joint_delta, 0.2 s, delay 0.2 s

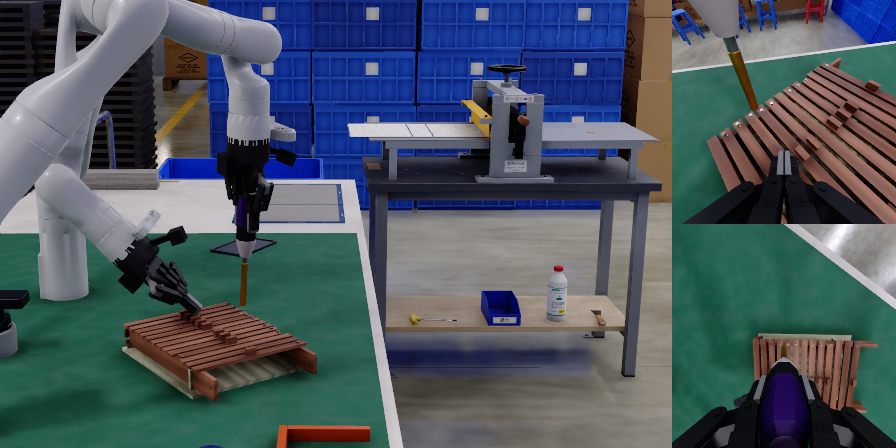R joints 20 40 -39 70 20 75 -21, 462 43 238, -4 7 -100, 57 -81 -8, 34. L joints 60 42 -21 130 -85 -58 22, 357 16 86, 72 0 -70, -9 -99 -9, 0. Camera 585 -1731 669, 2 97 -24, 100 -2 0

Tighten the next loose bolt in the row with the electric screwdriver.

R500500500499500502500490 L498505500499502504500501
